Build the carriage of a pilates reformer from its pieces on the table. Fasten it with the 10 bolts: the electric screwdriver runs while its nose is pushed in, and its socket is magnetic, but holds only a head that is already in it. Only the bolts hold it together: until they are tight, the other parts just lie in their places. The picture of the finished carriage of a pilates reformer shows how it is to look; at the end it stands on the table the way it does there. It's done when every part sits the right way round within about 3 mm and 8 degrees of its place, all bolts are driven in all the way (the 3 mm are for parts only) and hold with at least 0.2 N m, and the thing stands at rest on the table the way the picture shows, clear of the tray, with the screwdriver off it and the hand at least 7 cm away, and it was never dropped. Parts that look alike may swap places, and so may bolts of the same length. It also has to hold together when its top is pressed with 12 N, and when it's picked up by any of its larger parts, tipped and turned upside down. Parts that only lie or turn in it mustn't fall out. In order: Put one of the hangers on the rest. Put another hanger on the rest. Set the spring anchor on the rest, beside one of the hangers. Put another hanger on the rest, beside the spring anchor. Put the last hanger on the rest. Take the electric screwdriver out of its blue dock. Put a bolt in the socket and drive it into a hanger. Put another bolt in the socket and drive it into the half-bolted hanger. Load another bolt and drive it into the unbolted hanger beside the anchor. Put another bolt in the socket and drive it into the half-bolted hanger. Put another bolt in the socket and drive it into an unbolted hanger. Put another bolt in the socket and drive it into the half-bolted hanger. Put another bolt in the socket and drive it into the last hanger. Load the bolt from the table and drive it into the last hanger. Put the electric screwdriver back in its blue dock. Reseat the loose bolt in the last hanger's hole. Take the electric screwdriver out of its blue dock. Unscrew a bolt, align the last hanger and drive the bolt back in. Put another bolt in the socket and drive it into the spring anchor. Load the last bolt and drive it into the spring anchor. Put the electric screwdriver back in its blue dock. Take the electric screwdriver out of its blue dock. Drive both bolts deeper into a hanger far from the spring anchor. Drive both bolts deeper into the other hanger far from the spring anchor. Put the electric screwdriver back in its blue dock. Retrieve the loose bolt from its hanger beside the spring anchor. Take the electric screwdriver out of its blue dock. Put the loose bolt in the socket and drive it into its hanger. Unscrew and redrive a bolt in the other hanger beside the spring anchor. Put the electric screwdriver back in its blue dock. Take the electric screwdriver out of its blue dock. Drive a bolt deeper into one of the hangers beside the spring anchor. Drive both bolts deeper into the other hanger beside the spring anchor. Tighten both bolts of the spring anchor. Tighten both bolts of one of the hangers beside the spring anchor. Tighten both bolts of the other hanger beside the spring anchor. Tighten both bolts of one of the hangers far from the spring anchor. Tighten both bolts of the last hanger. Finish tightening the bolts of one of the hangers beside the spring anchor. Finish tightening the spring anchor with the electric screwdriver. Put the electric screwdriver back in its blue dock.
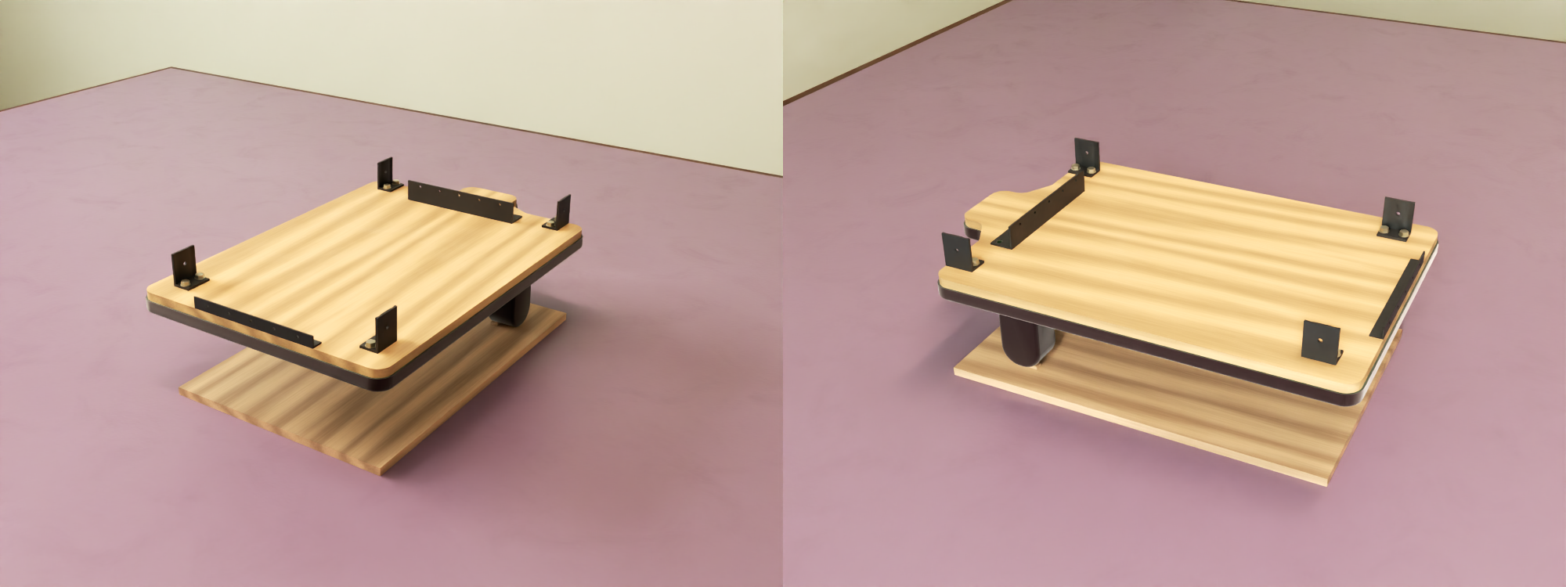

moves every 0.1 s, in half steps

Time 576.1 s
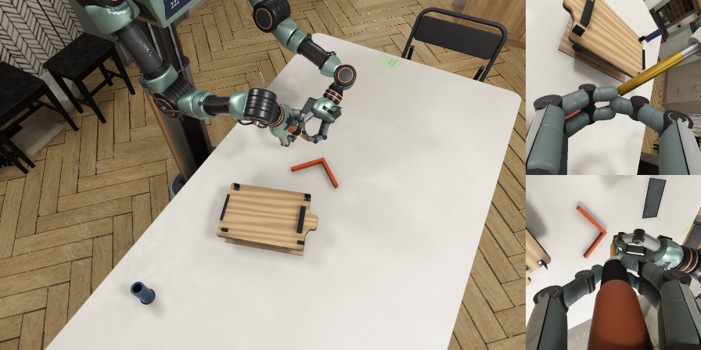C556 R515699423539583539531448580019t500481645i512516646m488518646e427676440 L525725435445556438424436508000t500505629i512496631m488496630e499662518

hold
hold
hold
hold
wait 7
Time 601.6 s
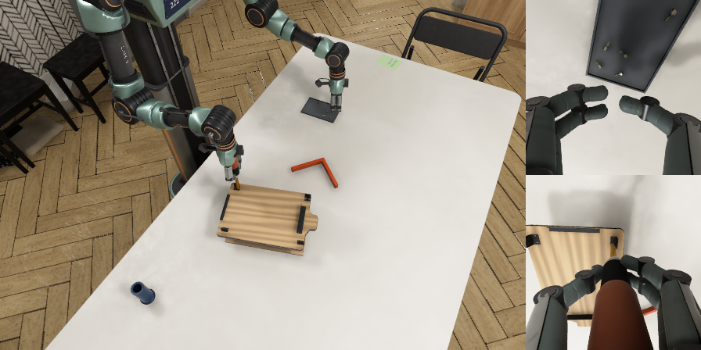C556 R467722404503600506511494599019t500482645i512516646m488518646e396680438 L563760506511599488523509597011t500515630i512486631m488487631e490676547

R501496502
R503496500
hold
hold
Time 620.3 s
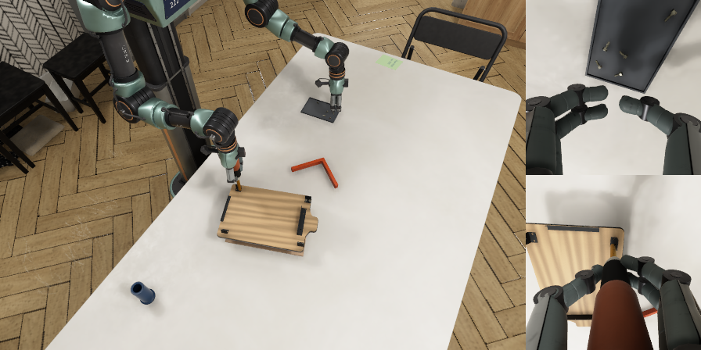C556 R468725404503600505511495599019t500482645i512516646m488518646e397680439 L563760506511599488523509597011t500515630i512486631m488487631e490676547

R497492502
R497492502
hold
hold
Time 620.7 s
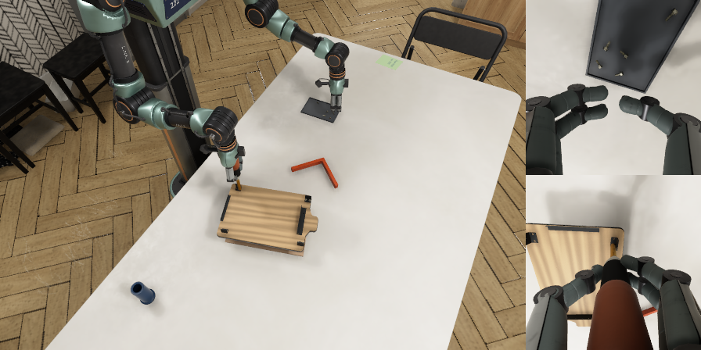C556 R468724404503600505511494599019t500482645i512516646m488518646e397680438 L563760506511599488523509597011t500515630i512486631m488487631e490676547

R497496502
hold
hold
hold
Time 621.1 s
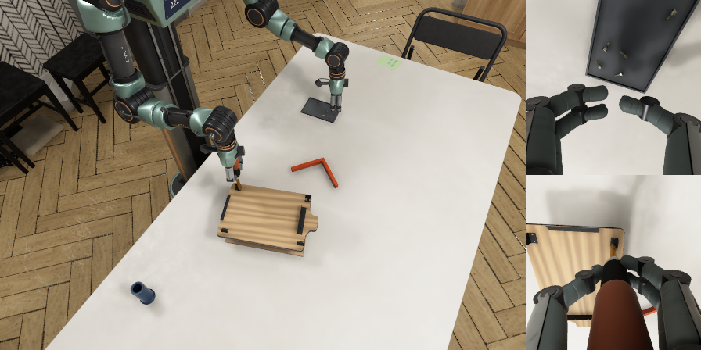C556 R468724404503600505511494599019t500482645i512516646m488518646e397680438 L563760506511599488523509597011t500515630i512486631m488487631e490676547

hold
hold
hold
hold
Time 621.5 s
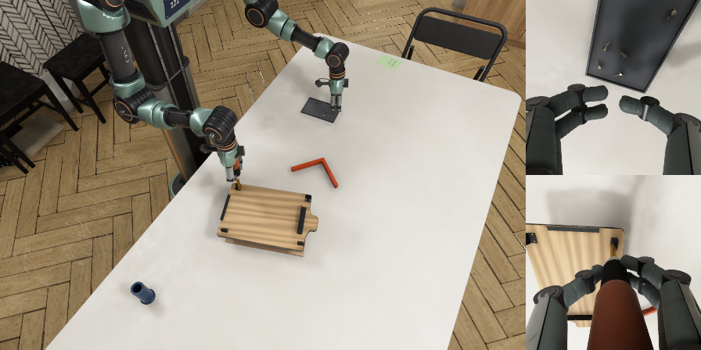C556 R468724404503600505511494599019t500482645i512516646m488518646e397680438 L563760506511599488523509597011t500515630i512486631m488487631e490676547

hold
hold
hold
hold
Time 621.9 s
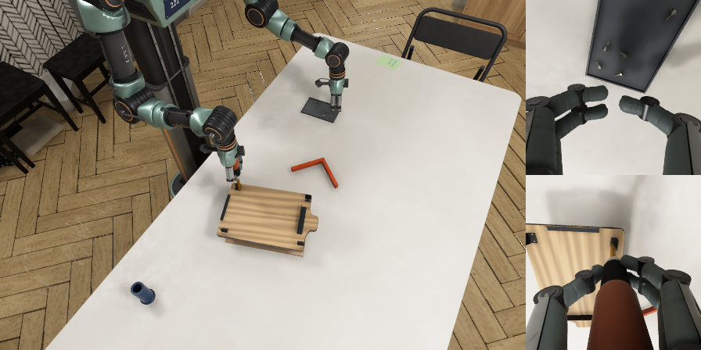C556 R468724404503600505511494599019t500482645i512516646m488518646e397680438 L563760506511599488523509597011t500515630i512486631m488487631e490676547

hold
hold
hold
hold
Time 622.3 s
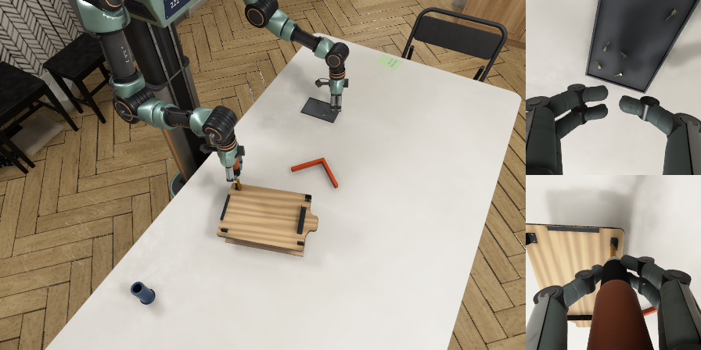C556 R468724404503600505511494599019t500482645i512516646m488518646e397680438 L563760506511599488523509597011t500515630i512486631m488487631e490676547

R498498501
hold
R498496501
hold
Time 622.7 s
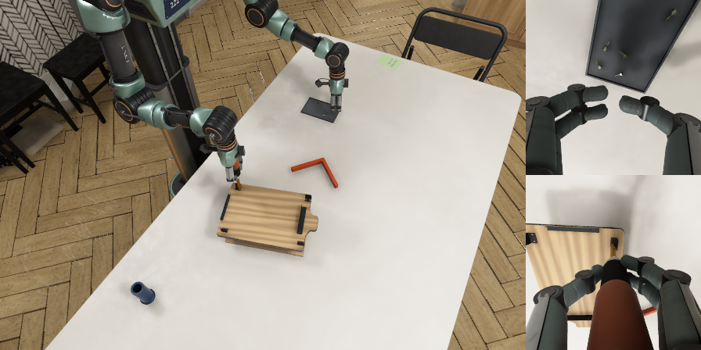C556 R468724404503600505511494599019t500482645i512516646m488518646e397680438 L563760506511599488523509597011t500515630i512486631m488487631e490676547

hold
R497494502
R497492502
R498492501
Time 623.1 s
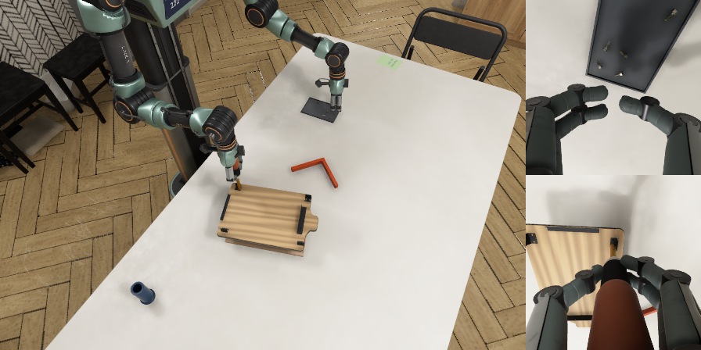C556 R468724404503600506511494599019t500481645i512516646m488518646e397680438 L563760506511599488523509597011t500515630i512486631m488487631e490676547

R498490501
R498490501
R498490501
R500490500
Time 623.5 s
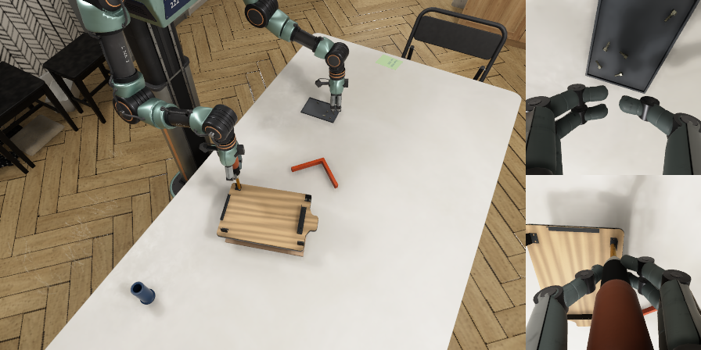C556 R468722404503600506511494599019t500482645i512516646m488518646e397680438 L563760506511599488523509597011t500515630i512486631m488487631e490676547

R500490500
R498492501
R497492502
R497490502
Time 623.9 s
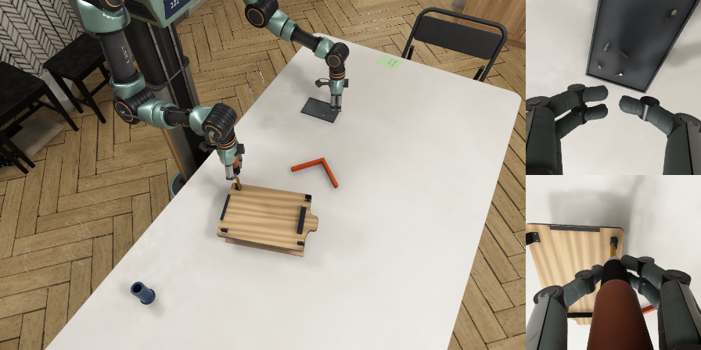C556 R468721404503600506511494599019t500482645i512516646m488518646e397680438 L563760506511599488523509597011t500515630i512486631m488487631e490676547

R498490501
hold
hold
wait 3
R497494502
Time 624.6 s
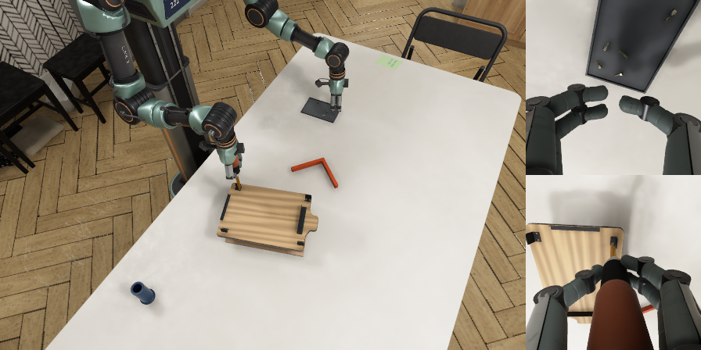C556 R468720404503600506511494599019t500482645i512516646m488518646e397680437 L563760506511599488523509597011t500515630i512486631m488487631e490676547

R497486502
R496476501
R498470501
R498472501
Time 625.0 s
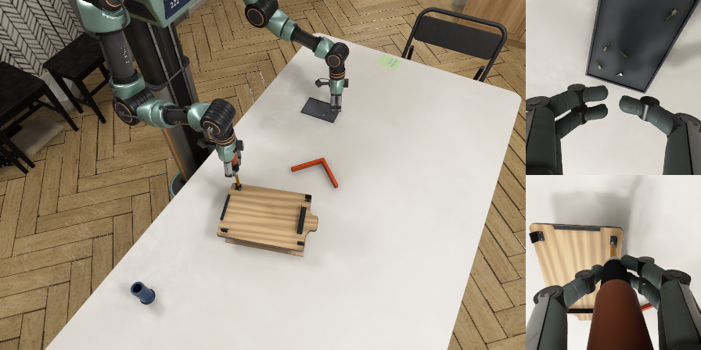C556 R468717404503600506511494599019t500482645i512516646m488518646e397680436 L563760506511599488523509597011t500515630i512486631m488487631e490676547

R498482501
hold
hold
hold
hold
hold
hold
hold
hold
hold
hold
hold
hold
hold
hold
hold
hold
hold
hold
hold
hold
hold
hold
hold
hold
hold
Rm500473487
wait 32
Ri500477489
hold
hold
hold
hold
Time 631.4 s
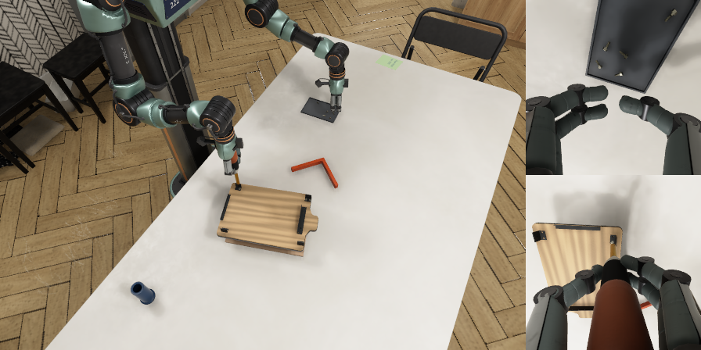C556 R468715404503600506511494599019t500482645i512516646m488518646e398679436 L563760506511599488523509597011t500515630i512486631m488487631e490676547

L498506501500504500500
L497518502500510500500
L496532501500516500500
L496540501500518497500
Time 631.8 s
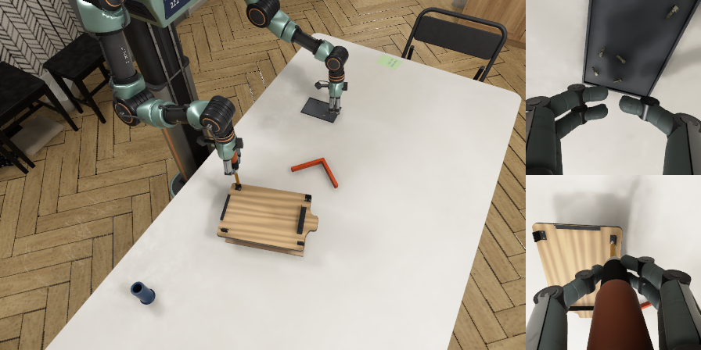C556 R468715404503600506511494599019t500482645i512516646m488518646e398679436 L563765506510599488530509595011t500515630i512486631m488487631e492675546

L497538502500512497500
L497528502500506500500
L500518500
L497514500
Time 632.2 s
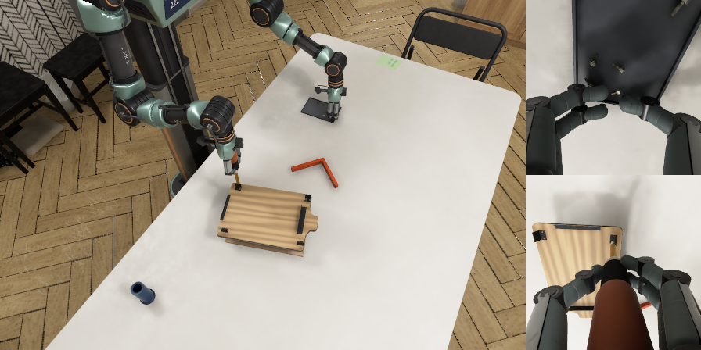C556 R468715404503600506511494599019t500482645i512516646m488518646e398679436 L563771506510599487534509593011t500515630i512486631m488487631e495673544

L497508500
L498504501
Lm500499500
hold
R500496503 Lt500497500i500502500m500502501
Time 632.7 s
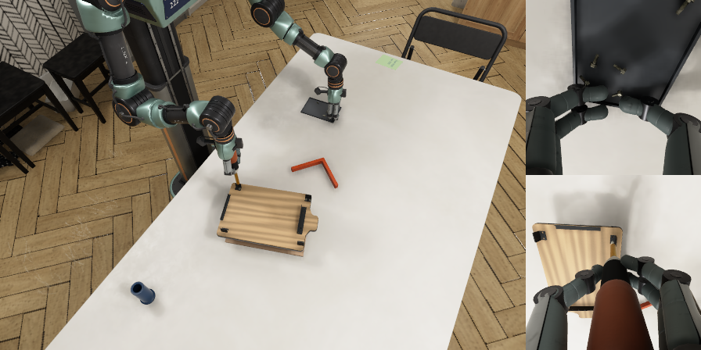C556 R467715404503600506511494599019t500482645i512516646m488518646e398679436 L563772506510599487535509593011t500515629i512486631m488487630e496673543

Lt500495500i500505500m500504501
hold
Lt500496500i500505500m500504501
Lt500496500i500505500m500504501
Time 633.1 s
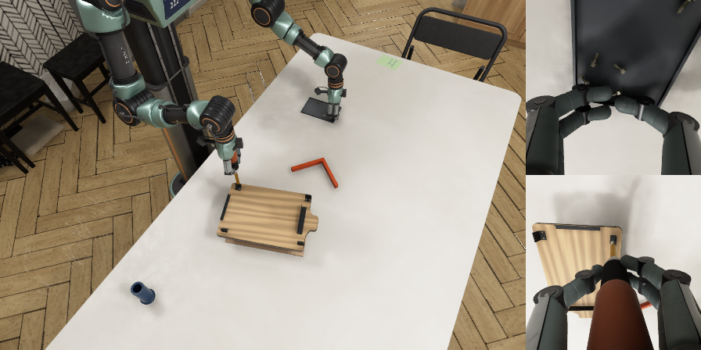C556 R467715404503600506511494599019t500482645i512516646m488518646e398680436 L563772506510599487535509593002t500510629i512491630m488491630e496673543

Li500505500m500504501
Lt500501500i500501500m500499501
Lt500499499i500502499m500501500
Lt500496497i500503498m500502499
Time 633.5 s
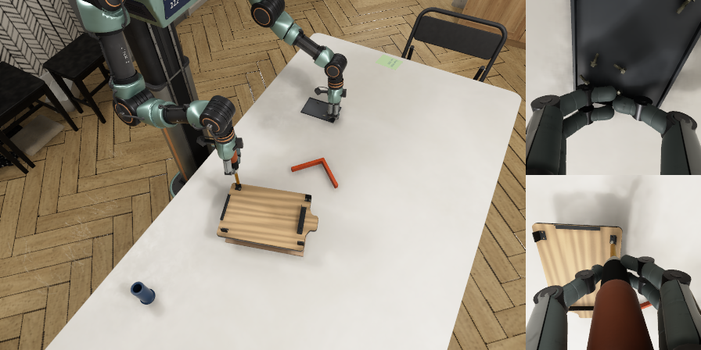C556 R468715404503600506511494599019t500482645i512516646m488518646e398680436 L563772506510599487535509593000t500508629i512495630m488494629e496673543

L497498502t500495497m500504499
L497494502m500503499
L497488502t500499500i500501500m500501500
L498484504
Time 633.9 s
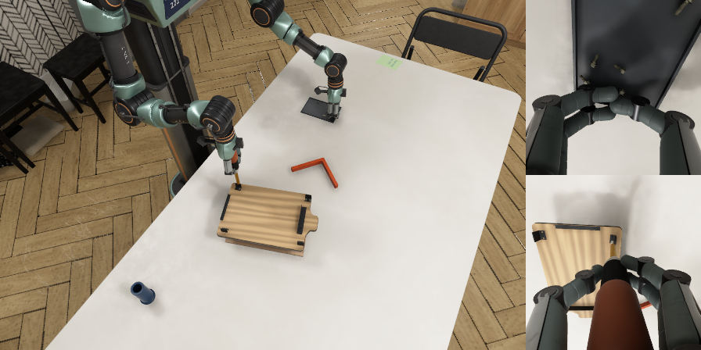C556 R468715404503600506511494599019t500482645i512516646m488518646e398680436 L563771506510599487534509593000t500505628i512496629m488496629e495673543

L498476504
L500468503
L498466501
L498470501
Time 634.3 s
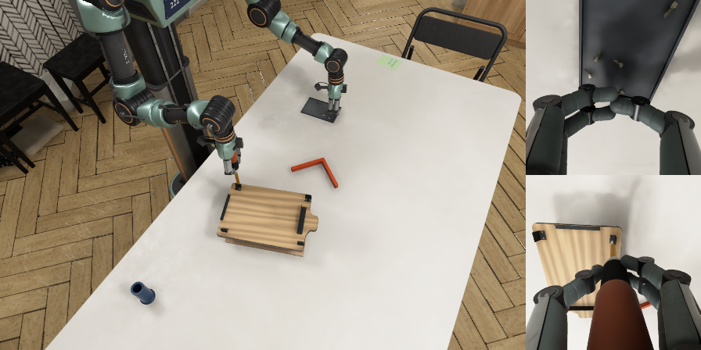C556 R468715404503600506511494599019t500482645i512516646m488518646e398680436 L562766506510599487534509593000t500505628i512496630m488496629e492675546

L498478501
hold
hold
hold
hold
Rt500531483
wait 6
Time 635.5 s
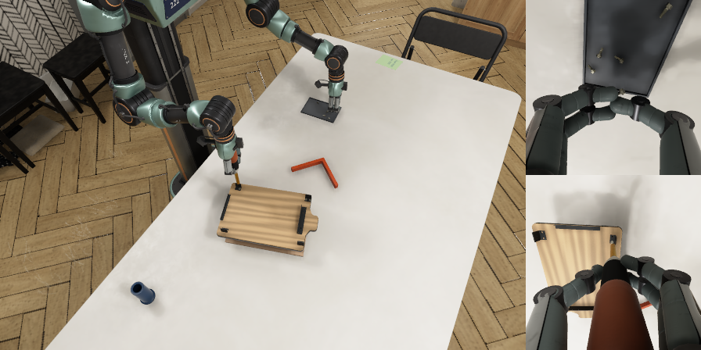C556 R468715404503600506511494599019t500482645i512516646m488518646e398680436 L562764506510599487534509593000t500505628i512496630m488496629e491675547

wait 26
R498496501 L497498500500498500500
R500488503 L493498490496490505500
R505480504500500497500 L485496476493478510500
R517474510505502494500 L477492455489460518500
